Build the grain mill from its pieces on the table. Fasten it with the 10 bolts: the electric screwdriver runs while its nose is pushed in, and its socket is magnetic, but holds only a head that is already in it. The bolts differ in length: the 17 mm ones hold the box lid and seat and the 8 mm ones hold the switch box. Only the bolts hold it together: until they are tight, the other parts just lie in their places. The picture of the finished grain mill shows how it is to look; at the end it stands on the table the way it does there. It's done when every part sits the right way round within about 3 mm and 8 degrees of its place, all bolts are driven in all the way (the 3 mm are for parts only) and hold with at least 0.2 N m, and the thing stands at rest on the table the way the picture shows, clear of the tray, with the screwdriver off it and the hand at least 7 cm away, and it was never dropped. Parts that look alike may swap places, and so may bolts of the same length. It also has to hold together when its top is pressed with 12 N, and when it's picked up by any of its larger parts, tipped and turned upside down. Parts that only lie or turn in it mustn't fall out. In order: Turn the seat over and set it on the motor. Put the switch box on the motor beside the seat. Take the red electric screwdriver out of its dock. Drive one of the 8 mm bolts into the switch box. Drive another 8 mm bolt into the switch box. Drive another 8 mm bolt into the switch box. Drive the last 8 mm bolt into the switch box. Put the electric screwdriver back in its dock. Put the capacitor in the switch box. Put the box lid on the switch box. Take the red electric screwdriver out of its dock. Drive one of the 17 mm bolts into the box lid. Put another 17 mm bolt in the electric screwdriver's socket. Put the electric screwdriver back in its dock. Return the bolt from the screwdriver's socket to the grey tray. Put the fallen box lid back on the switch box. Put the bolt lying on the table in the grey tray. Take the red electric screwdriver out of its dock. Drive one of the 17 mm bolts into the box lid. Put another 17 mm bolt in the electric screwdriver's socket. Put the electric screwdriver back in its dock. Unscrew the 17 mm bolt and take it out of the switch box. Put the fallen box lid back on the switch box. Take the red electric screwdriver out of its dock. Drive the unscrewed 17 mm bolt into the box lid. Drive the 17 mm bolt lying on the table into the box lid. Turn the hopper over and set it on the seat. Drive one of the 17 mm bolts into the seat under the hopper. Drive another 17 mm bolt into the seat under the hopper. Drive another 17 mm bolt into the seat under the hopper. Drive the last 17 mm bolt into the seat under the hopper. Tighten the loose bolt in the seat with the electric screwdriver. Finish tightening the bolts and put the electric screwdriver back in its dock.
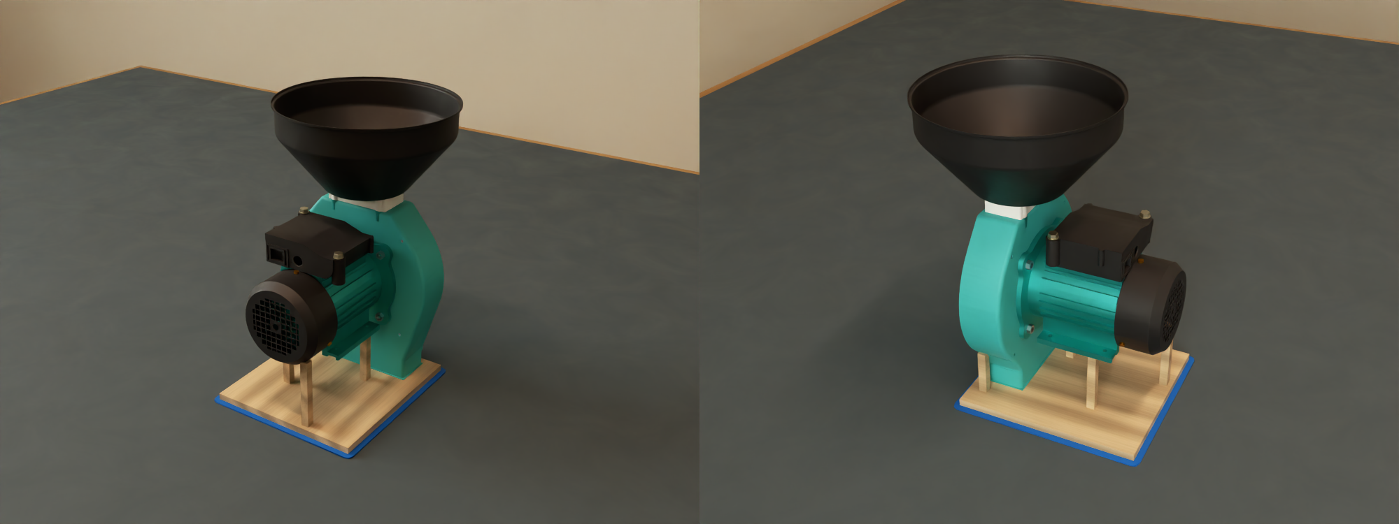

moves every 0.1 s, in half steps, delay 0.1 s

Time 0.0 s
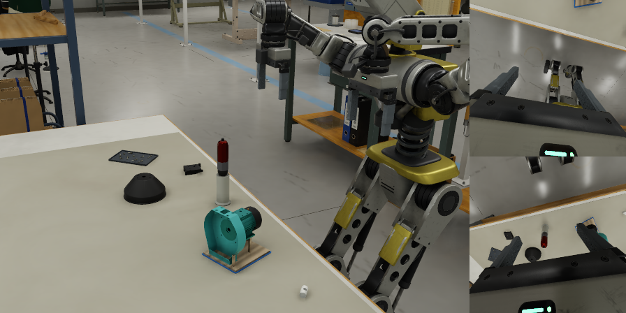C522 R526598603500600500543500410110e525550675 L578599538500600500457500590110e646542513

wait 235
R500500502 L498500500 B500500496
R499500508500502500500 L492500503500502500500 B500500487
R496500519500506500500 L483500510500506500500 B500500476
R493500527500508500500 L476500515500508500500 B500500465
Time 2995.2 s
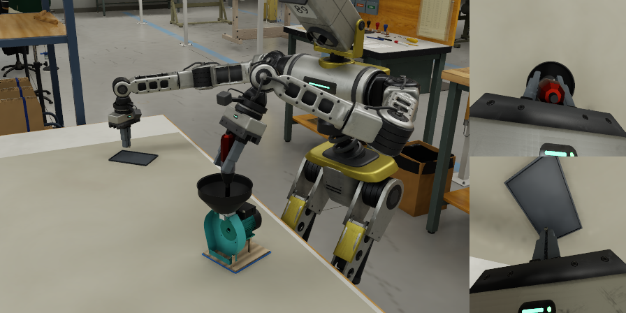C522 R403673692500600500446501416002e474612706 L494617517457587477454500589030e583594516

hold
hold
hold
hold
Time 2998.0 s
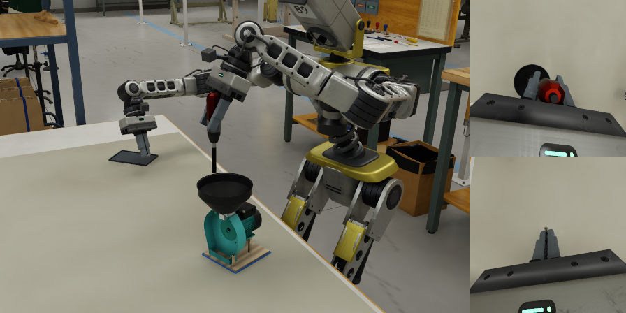C522 R433659634529584455430487430002e474619703 L483597532457588477454501589030e568581525

R546478408480506482500 L454496568
R546478410480506482500 L459500561
R546476410482506480500 L466506550
R546476410482506480500 L476512537
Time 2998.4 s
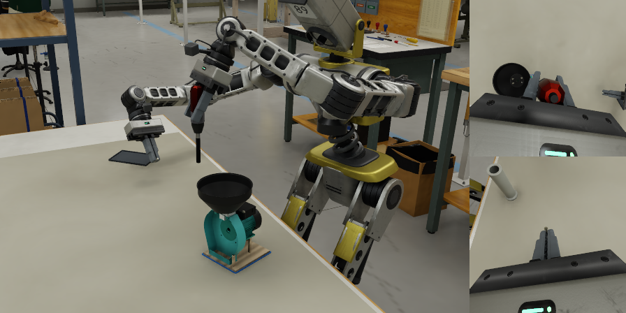C522 R444654613538572442425487435002e473626696 L474597546457588477454501589030e558579534

R548476410480506482500e500524466 L485518524
R546476412480506482500 L493516511
R546476412482504480500 L498512504
R546478412482504480500 L500508502
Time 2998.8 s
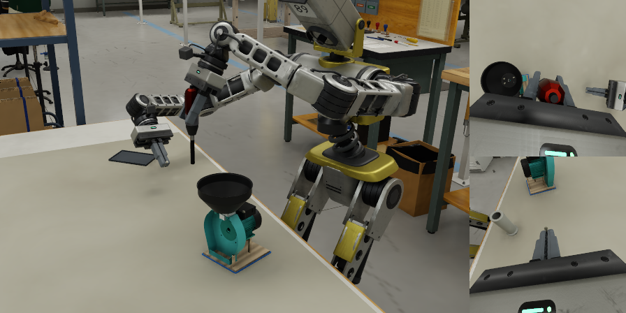C522 R454649593545556431421490440002e473632687 L472601549457587477454501589030e556581535

R546476410482504480500
R546476410482504480500 L502498500
R544476412482504480500
R544476414482504480500
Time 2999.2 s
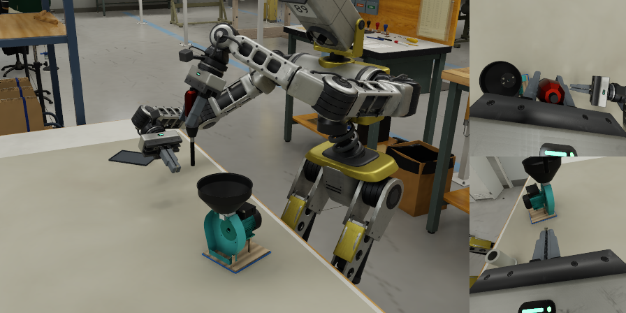C522 R464644573551538423418494443002e475639674 L472601549457587477454501589030e556581535

R544474414482504482500
R541476421484504482500
R536480429486502484500
R528486448488502487500
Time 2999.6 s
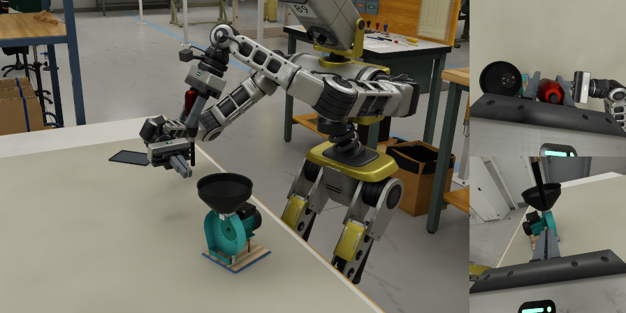C522 R473639555553521418416499445002e479644661 L472601549457587477454501589030e556581535

R518490468493502493500
R508494483496500496500
hold
hold
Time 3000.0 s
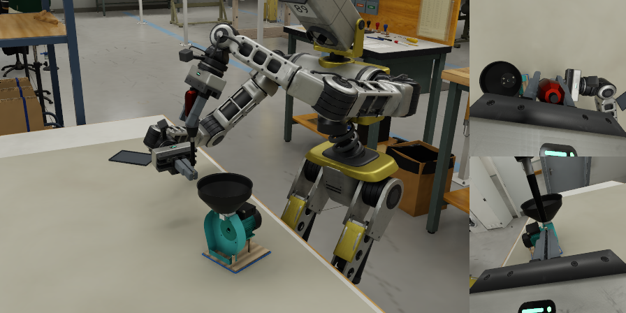C522 R476637550554516417416500446002e481645657 L472601549457587477454500589030e556581535

hold
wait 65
L500502500
L502510500
L502514500
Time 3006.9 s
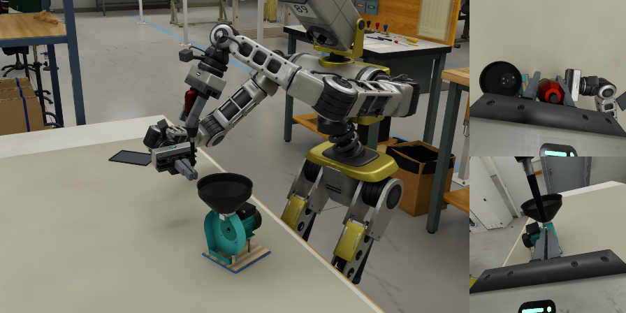C522 R476637551553516417416500446002e481645657 L472602549457587478454500589030e556582535

L502516500
L502516500
L502514500
R500498500494500497500 L500510500e502498498
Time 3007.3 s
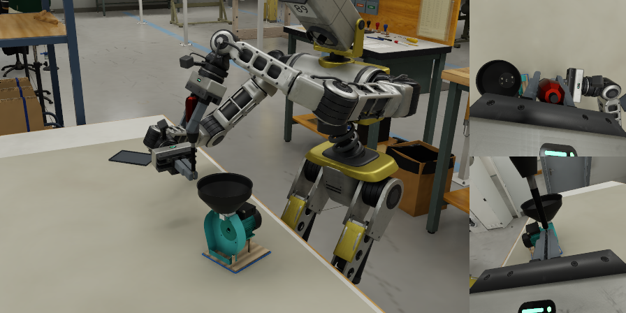C522 R476638550553516417416500446002e481645657 L472605549457587478454500589030e557584534

R500496498485500490500 L500508500
R502494498480500486509 L500506502
R502494498478500486500 L500510502
R502494500483500490500 L498510502
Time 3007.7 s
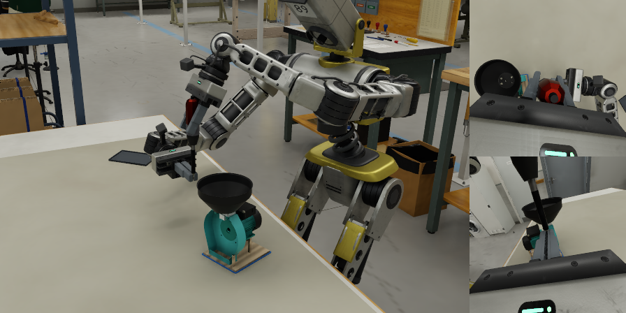C522 R476638550554506416416501446002e484648656 L472606549457587477454501589030e557584534

hold
R502492500496500498500 L500504502
L500496500
R500496500 L500492500
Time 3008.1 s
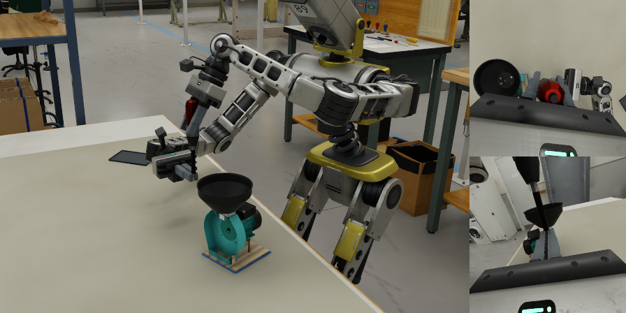C522 R476637550554498416416500446002e486650655 L472607549457587477454501589030e557584534

hold
R500500500
hold
hold
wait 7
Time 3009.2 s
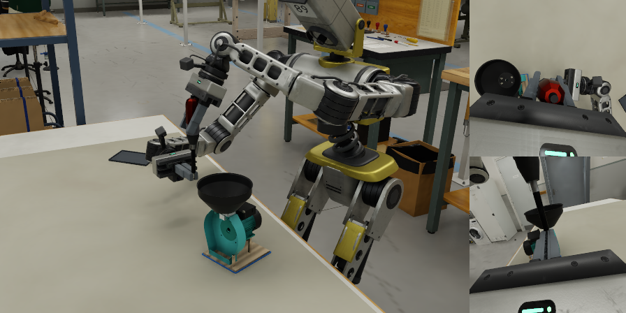C522 R476637550554497416416500446002e486650655 L472606549457587477454501589030e557583534

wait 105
R500500500500500500514
R500500500500500500507
hold
L500498502
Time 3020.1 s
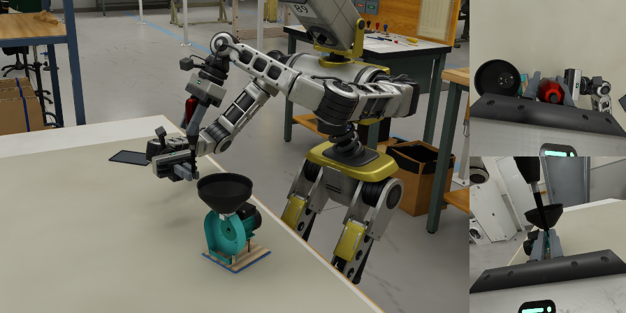C522 R476637550554497416416500446009e486650655 L472606549457587477454500589030e557584534

hold
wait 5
L502494500
R498500504 L502486498
R493500513 L504478496
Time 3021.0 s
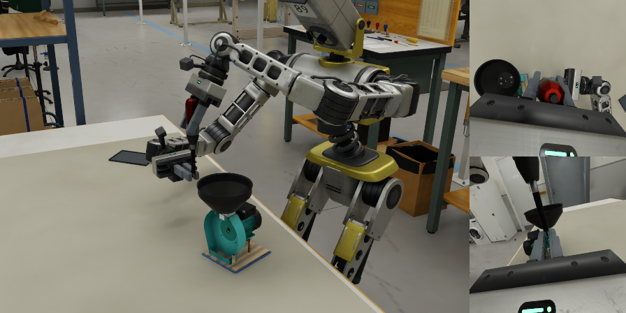C522 R476637550554497416416500446009e486650655 L472606549457588478454501589030e557583534

R487500524501500506500 L511464489
R480500535502502516500 L518450480
R473502543503502528500 L528442468
R470502552504502538500 L535444458
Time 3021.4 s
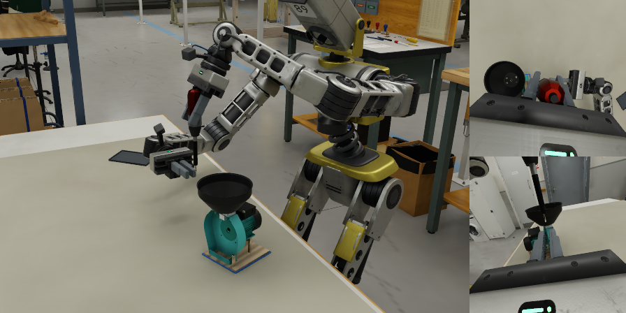C522 R472637556553502415416493447009e484649662 L475597546457587478454500589030e560579533

R466502554506502550500 L542458449
R466502556507500556500 L548476446
R464502557509496557500 L544500446
R465502559509492557500 L539520453e544516467
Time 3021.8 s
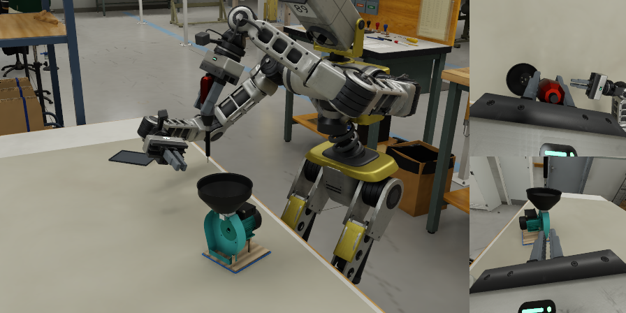C522 R465638569547526416424464446009e478642673 L484589534457587478454500589030e568578526

R465502559511490557500e473458545 L528540466
R465500559513488555500 L518550478
R463500559513484555500 L509554489
R463502559515482555500 L504554496
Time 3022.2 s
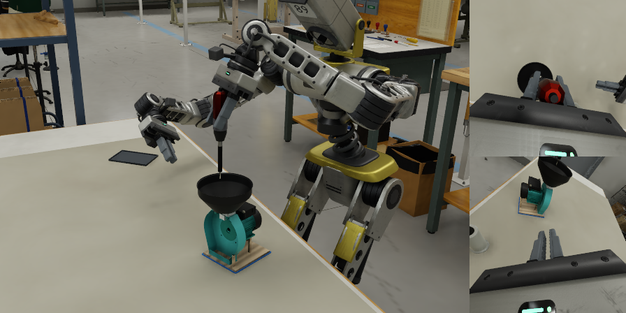C522 R456638582537552423450441437009e473633682 L490599527457587477454500589030e575585520

R463498561516480552500 L502546500
R463498561518478550500 L502538502
R463500561520474548500 L500526500
R465500561522472546500 L500514500
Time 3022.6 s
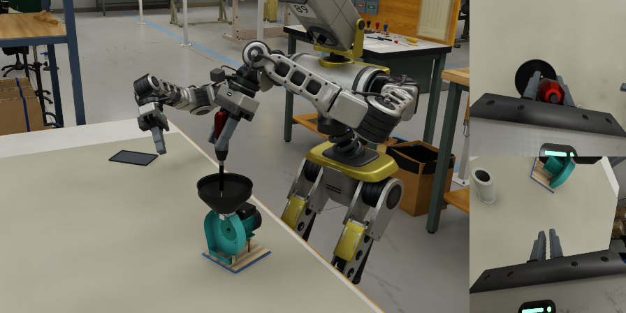C522 R449638594525571434482436425009e470627687 L490608527457587477454501589030e577589519

R463498563522470546500
R463496563523470544500
R463496563527468541500 L500498500
R465498563529466539500
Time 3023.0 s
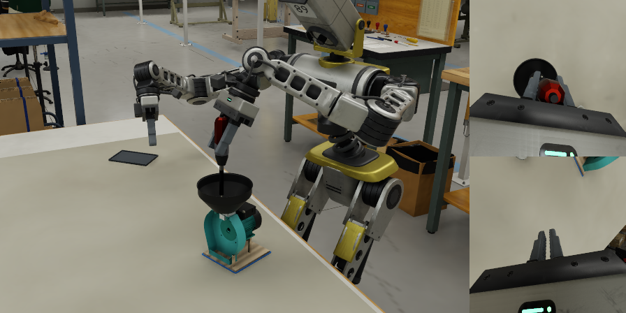C522 R440637609508588454525454415009e468618692 L490610527457587478454500589030e577590519

R465496565531466537500
R465496563532466532500
R466496556529468527500
R471496546525472521500
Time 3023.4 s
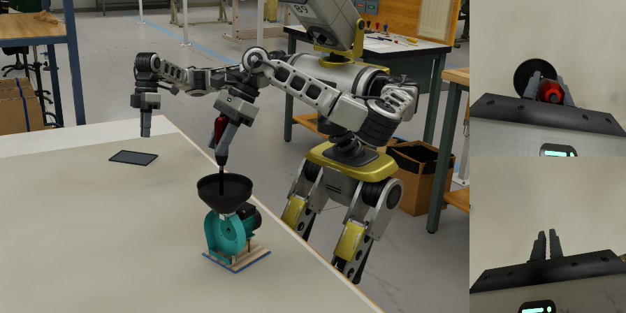C522 R432637623492597476556484419009e468612695 L490610527457587478454500589030e577590519

R482496532518480516500
R490498519511490509500
R495500509504496504500
hold
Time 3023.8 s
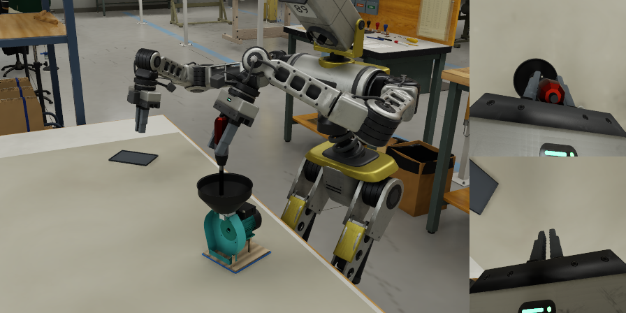C522 R428636630485598486567500426009e468611696 L490610527457587478454500589030e577590519

hold
hold
hold
hold
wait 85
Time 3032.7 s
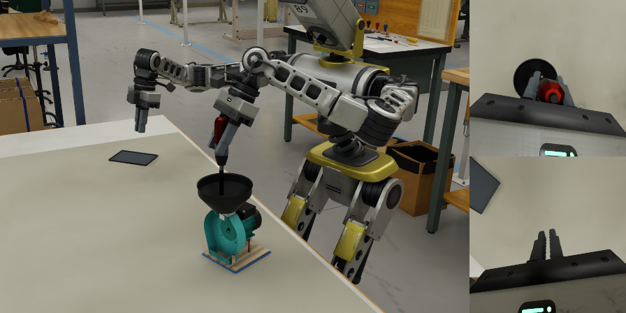C522 R428636630485598486567500426009e468611696 L490610527457587478454500589030e577590519

hold
hold
hold
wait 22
L502502500
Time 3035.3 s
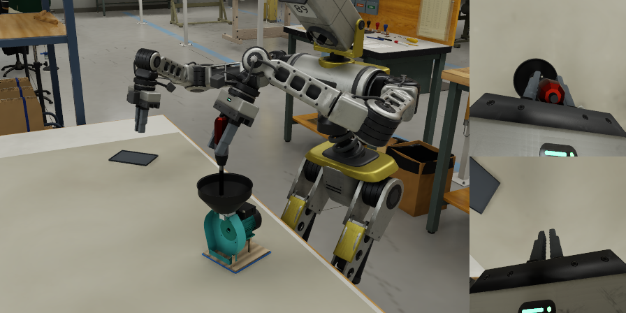C522 R428636630485598486567500426009e468611696 L490610527457587478454500589030e577590519

L502504500
L502504500
L500502500
L500500500
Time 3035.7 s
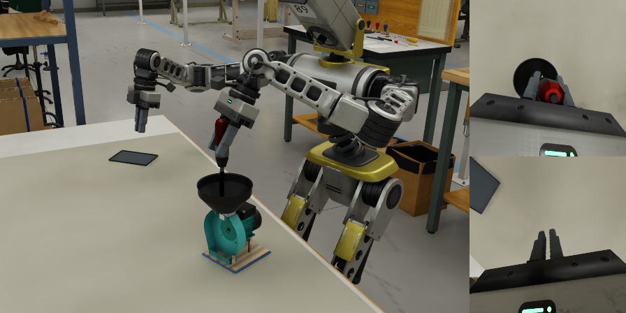C522 R428636630485598486567500426009e468611696 L490611527457587478454500589030e577591519

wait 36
L502500500
L502502502
L502504502
L500504500
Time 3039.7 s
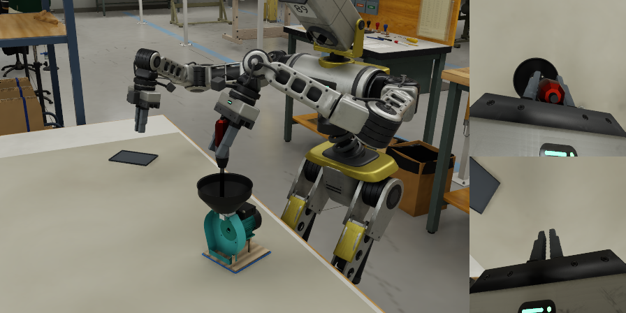C522 R428636630485598486567500426009e468611696 L490612527457587478454500589030e577591518

L500502500
hold
L500500502
hold
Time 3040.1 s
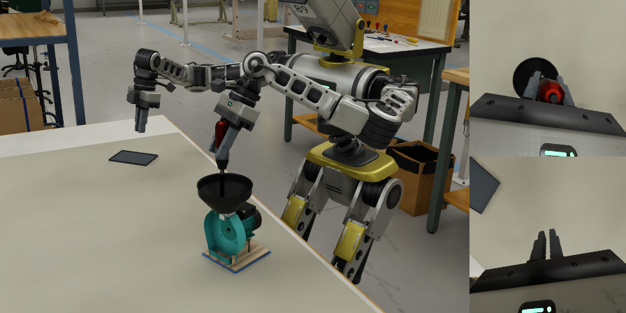C522 R428636630485598486567500426009e468611696 L490613527457587477454500589030e577592518

hold
hold
hold
hold
hold
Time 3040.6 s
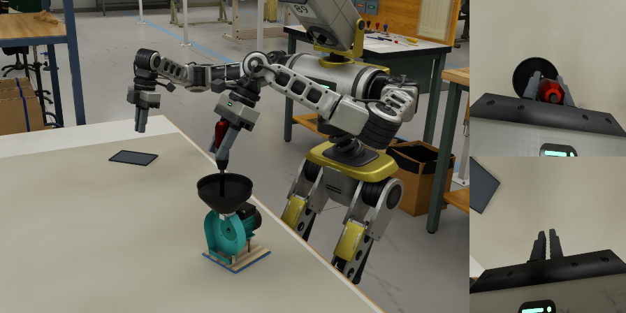C522 R428636630485598486567500426009e468611696 L490613527457587477454500589030e577592518

hold
hold
hold
hold
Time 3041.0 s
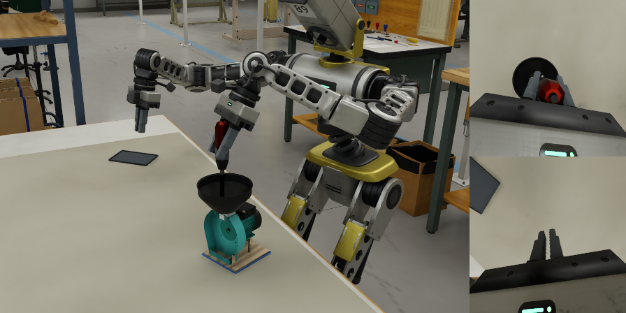C522 R428636630485598486567500426009e468611696 L490613527457587478454500589030e577592518

hold
hold
hold
hold
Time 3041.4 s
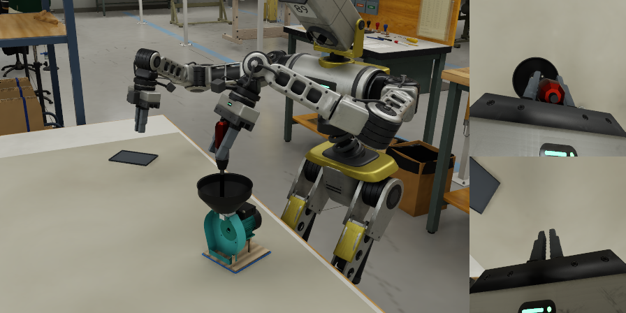C522 R428636630485598486567500426009e468611696 L490613527457587477454501589030e577592518

hold
hold
hold
hold
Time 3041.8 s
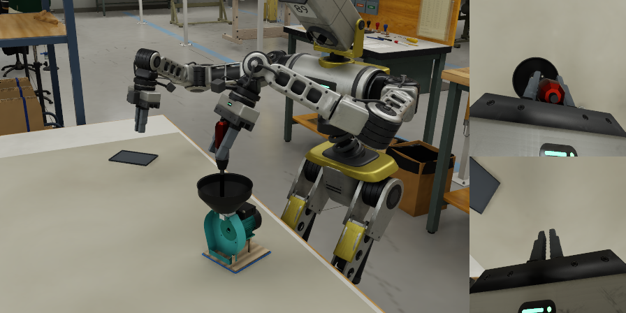C522 R428636630485598486567500426009e468611696 L490613527457587477454501589030e577592518

hold
hold
hold
hold
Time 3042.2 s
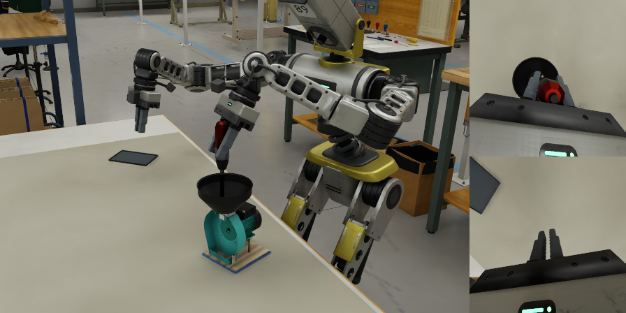C522 R428636630485598486567500426009e468611696 L490613527457587477454501589030e577592518

hold
hold
hold
hold
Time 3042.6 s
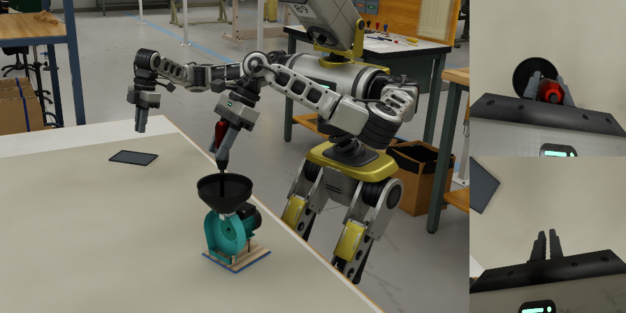C522 R428636630485598486567500426009e468611696 L490613527457587477454501589030e577592518

hold
hold
hold
hold
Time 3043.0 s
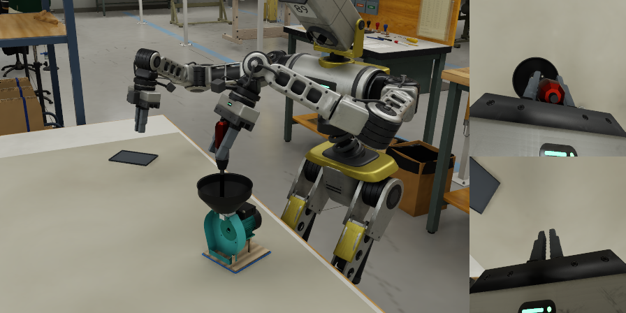C522 R428636630485598486567500426009e468611696 L490613527457587477454501589030e577592518

hold
hold
hold
hold
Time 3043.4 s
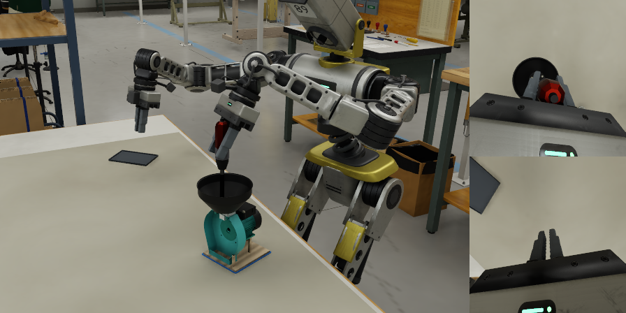C522 R428636630485598486567500426009e468611696 L490613527457587478454500589030e577592518

hold
hold
hold
hold
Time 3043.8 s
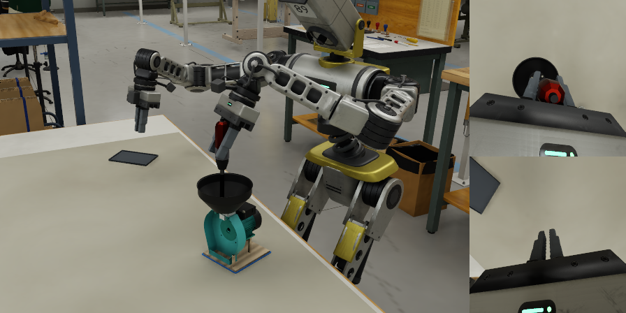C522 R428636630485598486567500426009e468611696 L490613527457587478454500589030e577592518

hold
hold
hold
hold
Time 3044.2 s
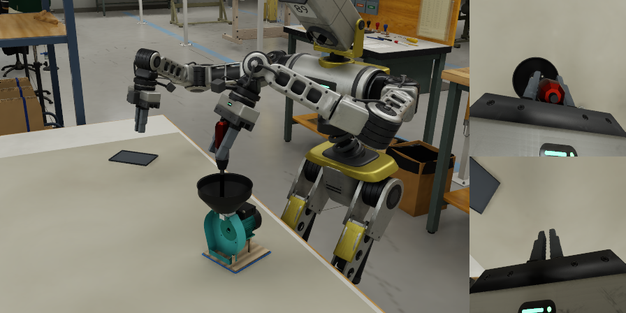C522 R428636630485598486567500426009e468611696 L490613527457587478454500589030e577592518

hold
hold
hold
hold
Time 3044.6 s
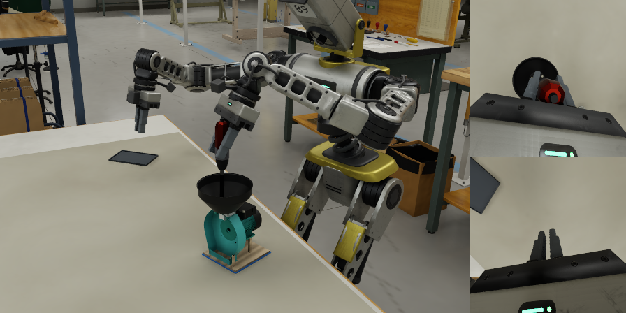C522 R428636630485598486567500426009e468611696 L490613527457587478454500589030e577592518

hold
hold
hold
hold
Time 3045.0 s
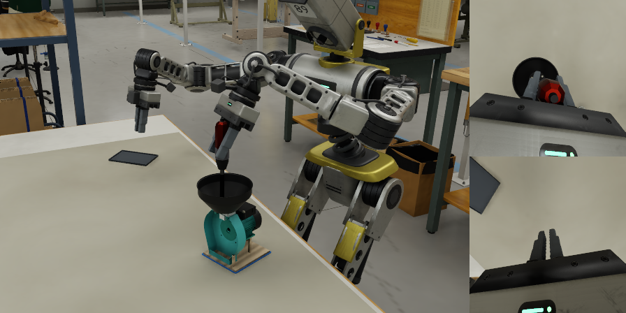C522 R428636630485598486567500426009e468611696 L490613527457587478454500589030e577592518

hold
hold
hold
hold
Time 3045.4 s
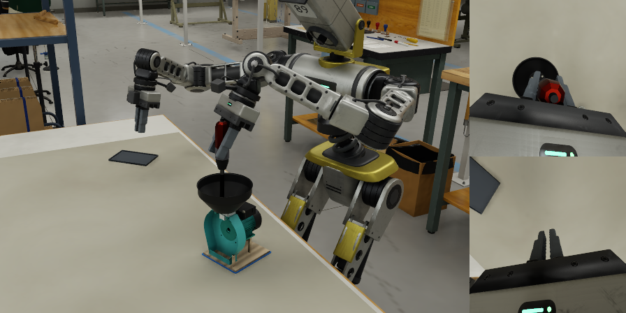C522 R428636630485598486567500426009e468611696 L490613527457587478454500589030e577592518

hold
hold
L500500500
L500504500
